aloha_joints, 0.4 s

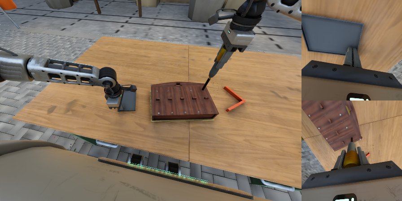R joints 97 34 -87 79 -86 98 -45, 520 -187 996, 0 -1 -100, 100 0 0, 34. L joints 82 56 -111 117 -108 68 -15, 357 226 775, 0 0 -100, -99 -17 0, 2. Torso joints 376. Base. Head 11 55. Camera 110 14 1239, 57 11 -82, 20 -98 0
[1.431, 0.974, -1.936, 2.043, -1.879, 1.186, -0.259, 0.02, 1.694, 0.599, -1.517, 1.377, -1.497, 1.713, -0.784, 0.31, 0.376, 0.000, 0.000, 0.000, 0.197, 0.956]

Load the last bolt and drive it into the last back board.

[1.428, 0.970, -1.938, 2.038, -1.879, 1.183, -0.260, 0.00, 1.685, 0.602, -1.519, 1.381, -1.501, 1.704, -0.784, 0.22, 0.376, 0.000, 0.000, 0.000, 0.196, 0.956]
